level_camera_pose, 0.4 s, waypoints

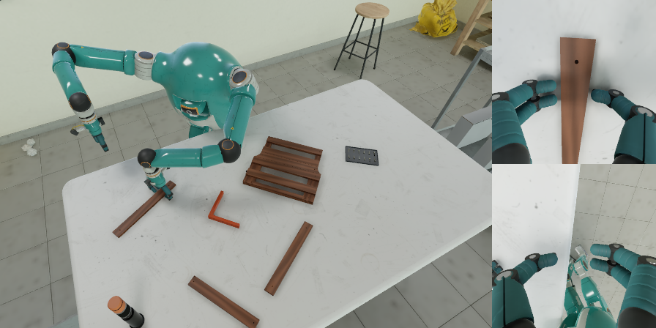R -635 942 902, -1 100 0, -60 -1 80, 44, tips 0 -31 130, 12 30 131, -12 30 131. L -374 1065 728, 0 100 0, 80 0 -59, 46, tips 0 32 130, 12 -31 131, -12 -31 130. Base. Camera 1065, -1 77 64, 100 1 0
R341735475499600500440499580044t500500500i500500500m500500500 L406766432500600500580500441046t500500500i500500500m500500500 B500500500

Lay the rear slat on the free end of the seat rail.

R341736475499600500440499580044i500499500 L407766432500600500580500441035t500493500i500506500m500505500
